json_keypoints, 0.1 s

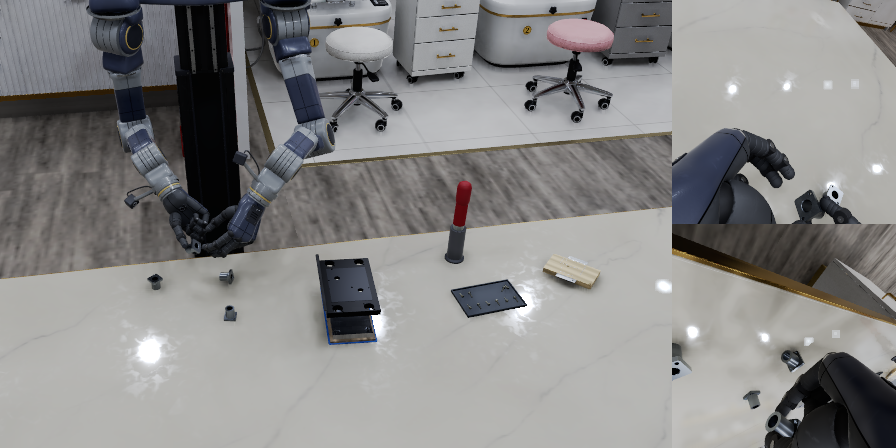R 520 -87 99, 98 4 -18, -16 67 -72, 6, tips 15 32 124, 16 61 126, 6 45 62, -10 43 56, -22 42 51. L 546 -40 136, -32 -73 -60, -93 13 33, 39, tips 15 -20 125, 24 -74 125, 6 -74 125, -10 -40 66, -21 -39 60. Base. Camera 1972 -73 1149, -80 18 -57, 21 98 2
{"right": {"points": [402.3, -91.9, 121.2, 522.3, -95.8, 108.9, 518.0, -78.1, 89.8], "thumb": [15.2, 31.8, 124.0], "index": [15.8, 61.2, 125.6], "middle": [6.4, 45.0, 62.5], "ring": [-10.0, 42.9, 55.9], "little": [-21.9, 41.8, 50.8]}, "left": {"points": [584.7, 47.8, 208.2, 518.6, -36.0, 145.9, 573.6, -43.9, 126.1], "thumb": [15.0, -19.8, 124.5], "index": [23.8, -73.6, 125.3], "middle": [6.1, -73.9, 125.2], "ring": [-9.9, -40.0, 65.6], "little": [-21.5, -38.8, 59.6]}, "base": [0.0, 0.0, 0.000]}

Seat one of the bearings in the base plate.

{"right": {"points": [402.2, -92.0, 121.2, 521.7, -93.7, 106.7, 518.5, -80.3, 92.2], "thumb": [17.0, 48.1, 118.6], "index": [18.4, 44.3, 119.7], "middle": [6.3, 45.0, 62.4], "ring": [-10.2, 43.1, 55.8], "little": [-21.5, 41.8, 50.7]}, "left": {"points": [584.2, 45.7, 204.9, 517.7, -38.4, 143.5, 572.4, -46.4, 123.4], "thumb": [14.6, -20.1, 124.6], "index": [24.1, -74.2, 125.7], "middle": [6.1, -74.1, 125.2], "ring": [-9.9, -40.0, 65.7], "little": [-21.2, -38.9, 59.4]}, "base": [0.0, 0.1, 0.000]}
